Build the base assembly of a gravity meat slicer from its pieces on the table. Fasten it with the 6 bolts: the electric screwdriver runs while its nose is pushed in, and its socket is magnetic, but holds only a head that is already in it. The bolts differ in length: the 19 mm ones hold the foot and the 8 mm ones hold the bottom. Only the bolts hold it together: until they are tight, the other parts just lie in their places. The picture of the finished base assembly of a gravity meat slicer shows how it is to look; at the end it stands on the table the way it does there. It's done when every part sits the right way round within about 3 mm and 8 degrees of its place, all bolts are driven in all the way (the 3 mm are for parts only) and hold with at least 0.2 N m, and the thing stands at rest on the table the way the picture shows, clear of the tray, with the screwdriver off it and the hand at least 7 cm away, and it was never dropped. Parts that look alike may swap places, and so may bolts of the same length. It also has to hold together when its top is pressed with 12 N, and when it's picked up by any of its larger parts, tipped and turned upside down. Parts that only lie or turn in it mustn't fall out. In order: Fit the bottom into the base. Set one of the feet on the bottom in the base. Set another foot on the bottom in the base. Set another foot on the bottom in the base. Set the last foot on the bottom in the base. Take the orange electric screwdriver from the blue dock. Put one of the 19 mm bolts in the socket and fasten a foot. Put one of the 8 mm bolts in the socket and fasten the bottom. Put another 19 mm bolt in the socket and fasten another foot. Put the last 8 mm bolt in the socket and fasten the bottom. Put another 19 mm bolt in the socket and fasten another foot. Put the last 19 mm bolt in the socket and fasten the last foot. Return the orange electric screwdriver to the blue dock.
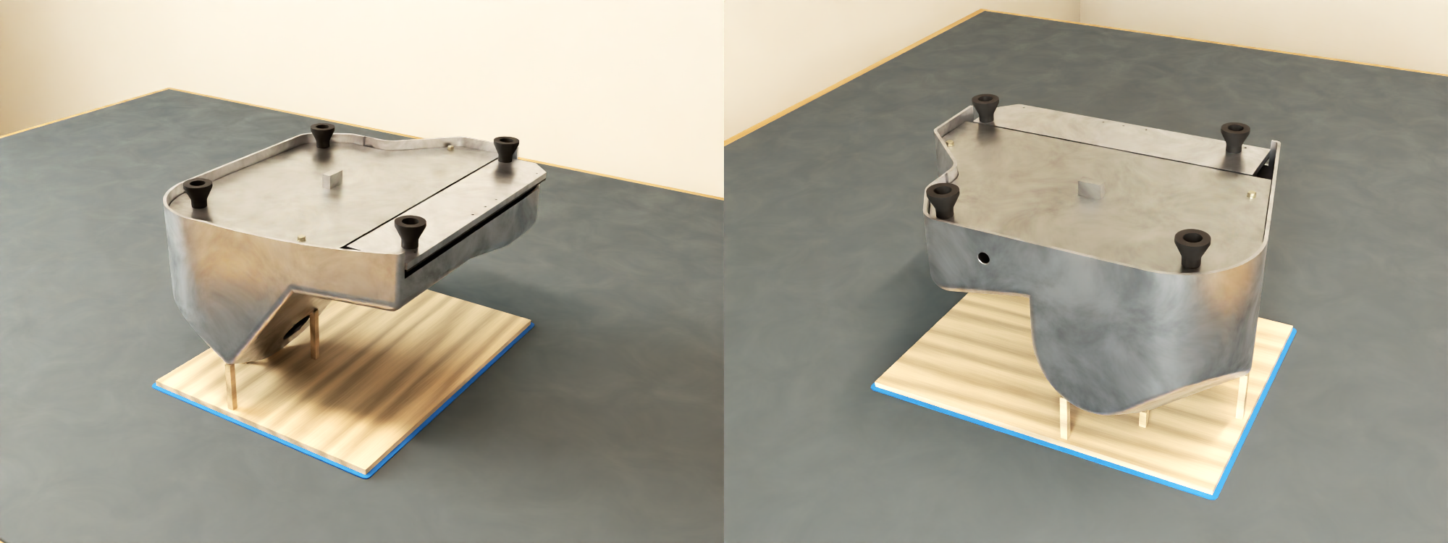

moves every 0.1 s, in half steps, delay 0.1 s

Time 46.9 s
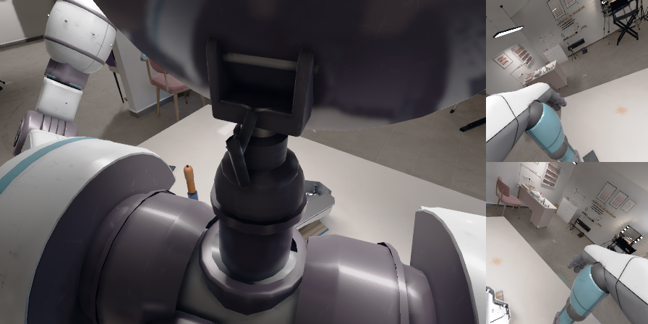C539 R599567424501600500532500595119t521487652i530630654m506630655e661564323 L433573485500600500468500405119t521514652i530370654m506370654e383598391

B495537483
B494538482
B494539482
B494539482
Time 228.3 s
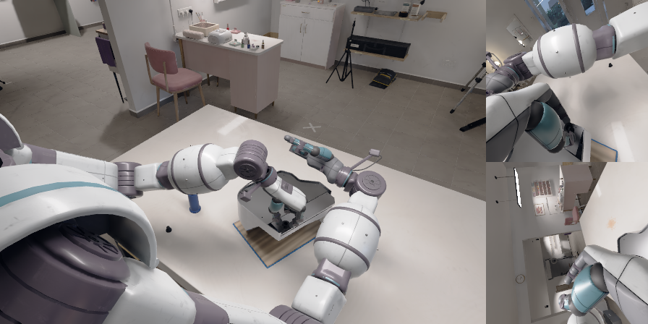C539 R541624423416447507479545587012t521535653i523582655m509554593e529664302 L536675389500600506402499518008t521464653i524425655m509445580e406657417

Lt501494499
hold
hold
hold
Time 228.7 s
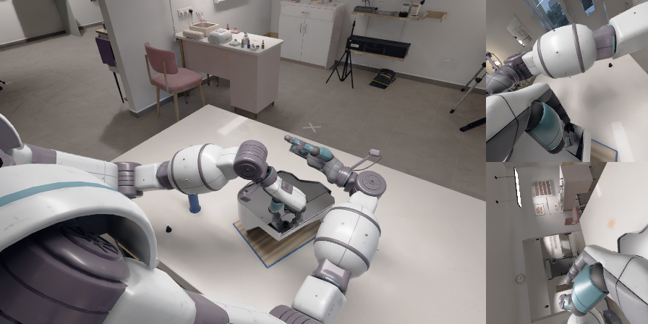C539 R541624423416447507479545587012t521535653i523582655m509554593e529664302 L536675389500600506402499518008t522464653i524425655m509445580e406657417

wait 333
Lt500497499i500503499
Lt500501500i500499500
hold
Lt500501500i500499500
Lt500501500i500499500
Lt500502500i499498500
Lt500505500i499494500m500500501
Li499493499m500499504
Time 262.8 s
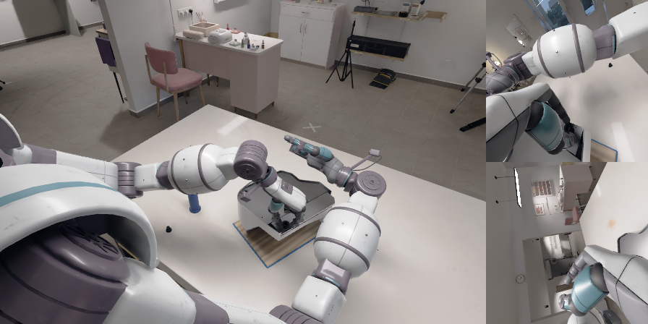C539 R541624423416447507479545587012t521535653i523582655m509554593e529664302 L536675389500600506402499518012t521466653i523422655m509445580e406657417

Lt500502500m500501508
Li500498500m500500506
Lt500498500m500499504
Lm500500503
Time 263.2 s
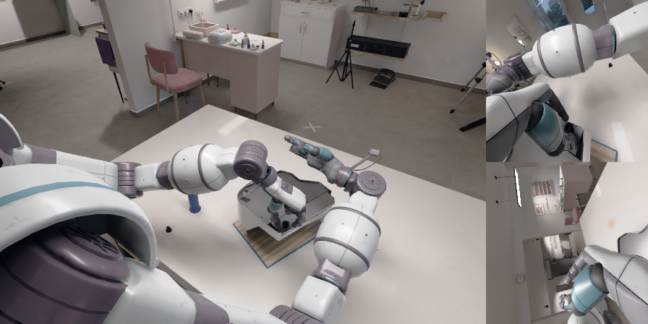C539 R541624423416447507479545587012t521535653i523582655m509554593e529664302 L536675389500600506402499518019t521469653i523415655m509445587e406657417

L500498500m500500503
L500494500
L498486502m500500502
L496476502
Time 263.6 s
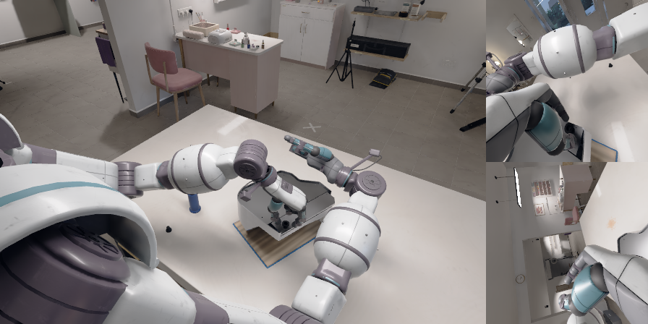C539 R541624423416447507479545587012t521535653i523582655m509554593e529664302 L536675389500600506402499518017t521468653i523416655m509445590e406657417

L488472505m500501502
L476472507i500502500
L461476512t500498500i500503500
L447478515t501495499i501506499m500500498
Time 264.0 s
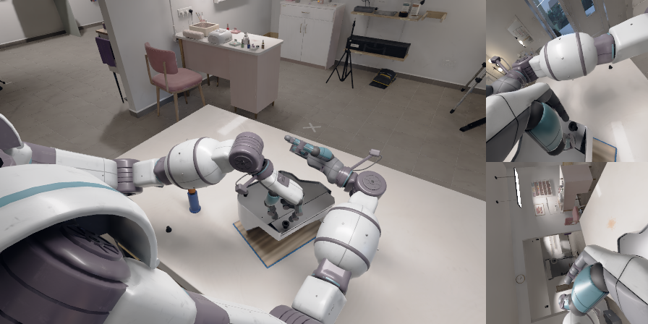C539 R541624423416447507479545587012t521535653i523582655m509554593e529664302 L533669390500600506402499518016t521468653i523416655m509446592e405655419

L431488518t500499500i500500499m499500500
L417498523498498502500i500499500
L409512526
L405524526m500500501
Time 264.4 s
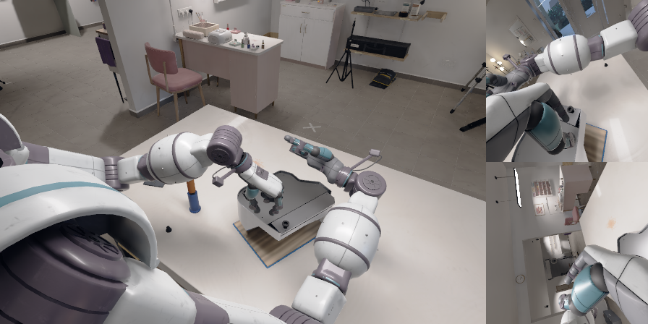C539 R541624423416447507479545587012t521535653i523582655m509554593e529664302 L517667394500600506401499517013t522466653i523418655m508446592e393656423

R500500500 L406530528498500500500
L406534528496500502500
L405538526
L405540526
